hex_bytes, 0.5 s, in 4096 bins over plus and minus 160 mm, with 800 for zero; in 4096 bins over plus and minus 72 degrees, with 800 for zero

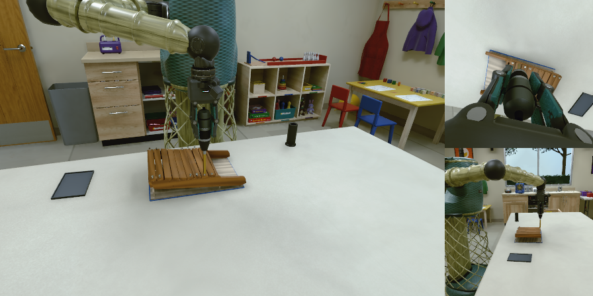R -47 299 719, 0 100 0, -97 0 -25, 35. Base. Camera 517, 1 45 89, 100 -2 0

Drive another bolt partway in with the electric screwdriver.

7D67F7803800800800C61800800800
